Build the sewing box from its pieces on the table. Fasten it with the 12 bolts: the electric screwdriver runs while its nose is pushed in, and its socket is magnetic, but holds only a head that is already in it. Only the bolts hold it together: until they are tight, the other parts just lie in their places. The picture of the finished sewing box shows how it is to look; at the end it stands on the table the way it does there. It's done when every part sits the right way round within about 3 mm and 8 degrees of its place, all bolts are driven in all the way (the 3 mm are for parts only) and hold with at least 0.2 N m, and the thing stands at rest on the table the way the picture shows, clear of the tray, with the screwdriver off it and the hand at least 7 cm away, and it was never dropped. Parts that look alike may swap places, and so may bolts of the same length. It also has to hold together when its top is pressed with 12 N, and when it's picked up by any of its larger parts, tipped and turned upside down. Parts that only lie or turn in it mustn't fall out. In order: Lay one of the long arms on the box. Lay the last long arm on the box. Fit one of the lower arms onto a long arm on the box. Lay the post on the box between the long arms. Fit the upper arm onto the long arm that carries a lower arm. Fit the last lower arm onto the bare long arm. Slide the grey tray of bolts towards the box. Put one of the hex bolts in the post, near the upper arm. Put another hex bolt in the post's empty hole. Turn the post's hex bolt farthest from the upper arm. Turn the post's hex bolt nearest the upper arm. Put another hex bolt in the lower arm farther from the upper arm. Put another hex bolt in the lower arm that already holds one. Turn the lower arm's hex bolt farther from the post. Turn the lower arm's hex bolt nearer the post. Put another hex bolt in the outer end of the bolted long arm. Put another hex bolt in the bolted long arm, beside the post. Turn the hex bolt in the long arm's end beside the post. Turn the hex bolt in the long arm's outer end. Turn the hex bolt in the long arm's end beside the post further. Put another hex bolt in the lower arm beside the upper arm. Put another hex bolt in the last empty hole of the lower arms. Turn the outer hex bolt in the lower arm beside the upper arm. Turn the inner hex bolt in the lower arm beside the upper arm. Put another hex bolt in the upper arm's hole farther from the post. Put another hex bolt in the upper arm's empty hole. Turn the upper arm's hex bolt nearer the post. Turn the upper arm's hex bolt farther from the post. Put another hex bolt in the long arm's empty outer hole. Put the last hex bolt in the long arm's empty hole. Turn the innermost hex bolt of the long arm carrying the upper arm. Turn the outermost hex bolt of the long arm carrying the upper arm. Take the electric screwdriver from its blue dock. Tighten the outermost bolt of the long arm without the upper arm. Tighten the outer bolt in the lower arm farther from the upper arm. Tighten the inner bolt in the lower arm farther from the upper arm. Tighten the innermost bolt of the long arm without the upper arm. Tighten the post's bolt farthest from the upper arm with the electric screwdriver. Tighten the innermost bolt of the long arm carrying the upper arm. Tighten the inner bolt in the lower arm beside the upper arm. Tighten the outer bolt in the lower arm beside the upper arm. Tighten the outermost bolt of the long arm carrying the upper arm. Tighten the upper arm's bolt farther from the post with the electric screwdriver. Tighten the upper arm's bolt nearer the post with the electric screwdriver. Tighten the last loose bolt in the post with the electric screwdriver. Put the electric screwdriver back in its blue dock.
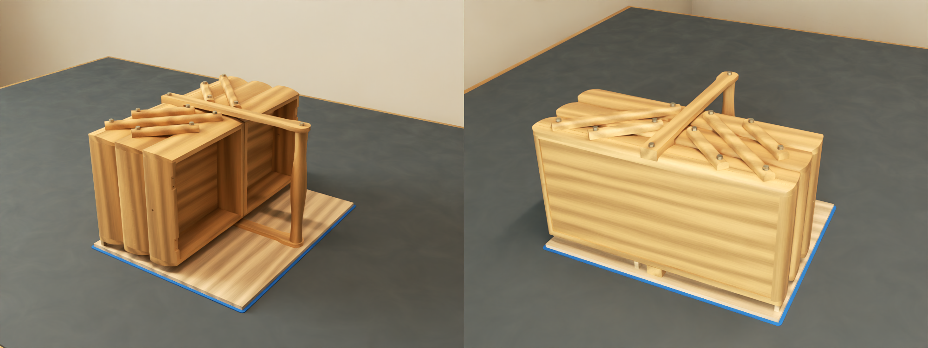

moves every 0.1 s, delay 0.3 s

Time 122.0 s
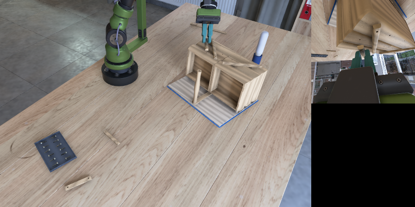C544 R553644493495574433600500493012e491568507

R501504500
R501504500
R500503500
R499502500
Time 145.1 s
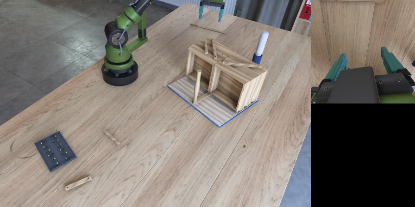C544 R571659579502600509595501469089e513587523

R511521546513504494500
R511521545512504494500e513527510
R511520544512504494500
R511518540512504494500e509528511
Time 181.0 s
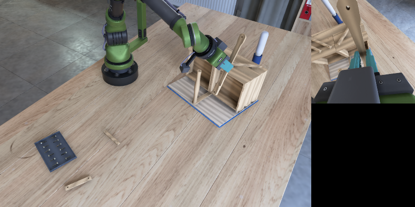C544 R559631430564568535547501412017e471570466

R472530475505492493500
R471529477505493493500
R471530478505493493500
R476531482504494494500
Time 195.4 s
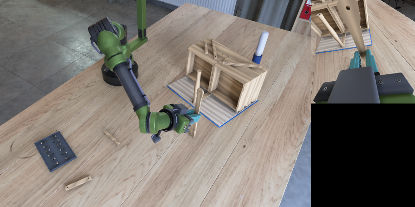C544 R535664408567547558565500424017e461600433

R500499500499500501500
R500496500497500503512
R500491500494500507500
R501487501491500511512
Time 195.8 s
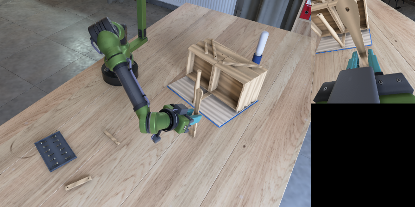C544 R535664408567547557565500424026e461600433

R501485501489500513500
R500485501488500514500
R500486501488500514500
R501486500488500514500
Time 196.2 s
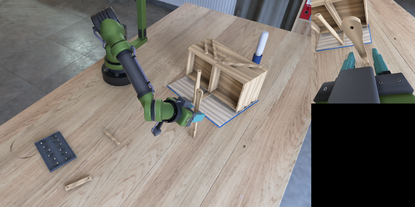C544 R536660408561560552565500424046e463593438

R501486500488500514500
R500487500488500514500
R500488501489499514500
R500490500489500514500
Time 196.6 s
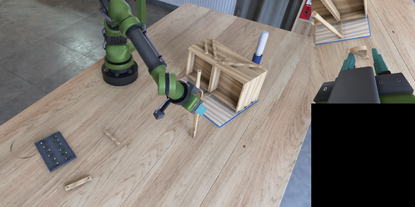C544 R536654409546579539565500424046e469583447

R501491501488500514500
R501492501488500514500
R501493501488500514500
R501494500489500513500
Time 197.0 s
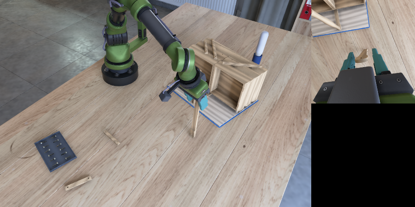C544 R536649409528593525564501424046e474578455

R500496500489500513500
R500497500488500514500
R500498500488500514500
R501499501488500514500
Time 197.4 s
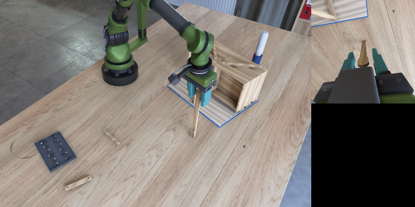C544 R536646409509599508564500424046e480575461

R500501501488500514500
R500502501489500514500
R500503500489500514500
R501505500488500514500
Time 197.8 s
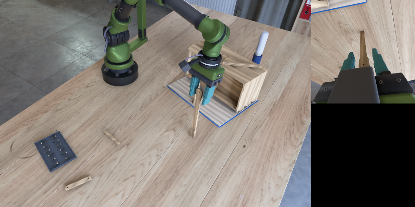C544 R536646409488599490564500423046e485574466

R501505501488500514500
R501506501488500514496
R500507499488500514500
R500508499489500514490
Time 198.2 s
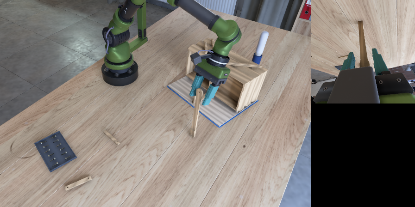C544 R536647409468591474564500423046e493576469

R501507500489500513500
R501508501488500513500
R500507501490499512500
R500505500493499509500
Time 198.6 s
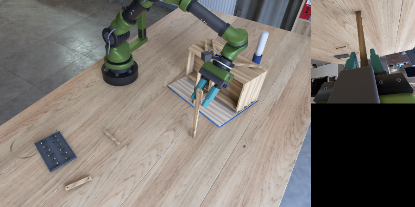C544 R536650409451577459564500423036e501580472

R500502500496500505500
R500501500
R500500500499500500500
hold
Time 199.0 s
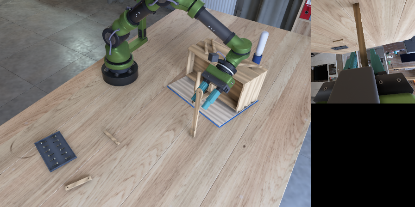C544 R536653409440562450565500424036e509585474

hold
hold
hold
hold
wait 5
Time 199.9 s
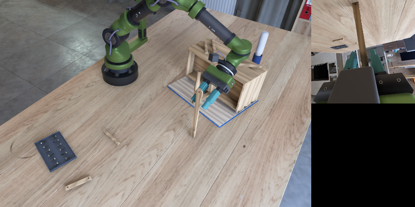C544 R536653409440561449564499424036e509585475

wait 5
R500500500500500500496
hold
R500500500500500500496
R500500500500500500496
hold
R500500500500500500496
R500500500500500500505
hold
R500500500500500500505
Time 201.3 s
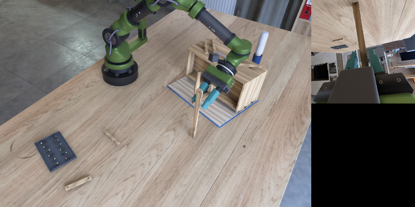C544 R536653409440561449564499424032e509585475

hold
R500500500500500500496
hold
R500500500500500500496
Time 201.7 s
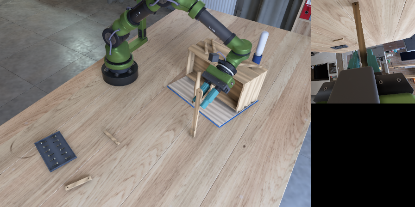C544 R536653409440561449564499424023e509585475

hold
R500500500500500500496
hold
R500500500500500500496
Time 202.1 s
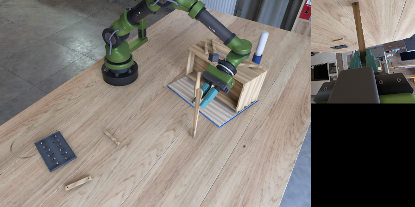C544 R536653409440561449564499424017e509585475

R500500500500500500505
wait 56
R500498500
R500495500
R501487500501500500500
R500477501502500499500
R501468504503500496500
R502463510505501493500
R504459514508501491500
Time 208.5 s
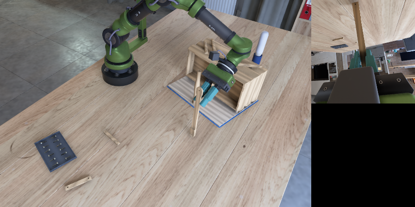C544 R537650409440562449565500424017e509585475

R505457516510500490500
R506457517510500488500
R506460518511501487500
R506466520511500487500
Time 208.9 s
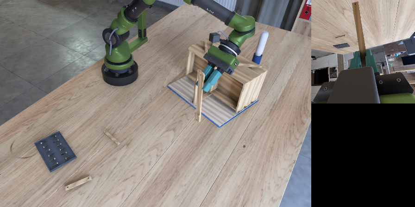C544 R538635413446571455564500423017e503578478

R507475521511500487500
R508483522511500487500
R507492522512501487500
R507497522512501486500
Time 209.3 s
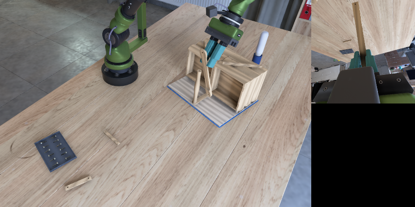C544 R540618421461586467564500423017e496573480

R507499521512501486500
R507500521512500486500
R507500522512500486500
R507500522511501486500
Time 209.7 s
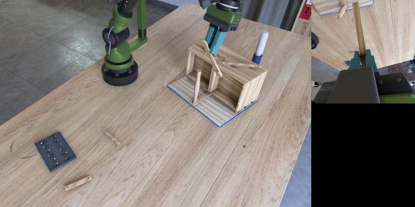C544 R543613431479596483564500423017e490570481

R507500521511501486500
R507501521512500486500
R507504521512500485500
R507508522512500486500
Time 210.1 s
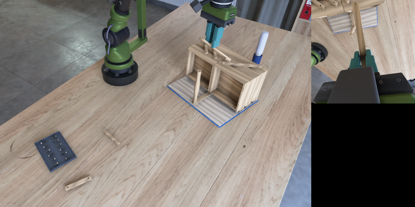C544 R546613440499600500563500422017e483567483

R507510522512500486500
R507513521511501486500
R508517520511501486500
R507523519511500487500
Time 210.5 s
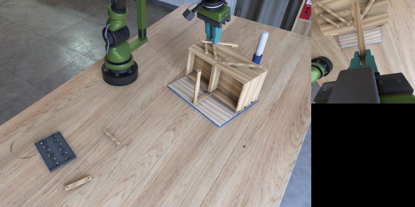C544 R549615449520596517563501422017e476564486

R505528517509500488500
R503531513507501491500
R502531508505500494500
R501530504503500497500
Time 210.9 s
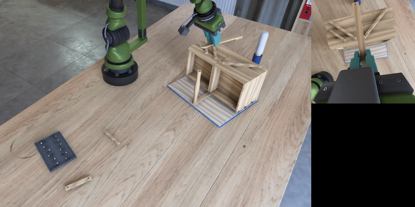C544 R553623458539586532563501422017e471563489

R501528502
R501523501
R500516501
R499510500
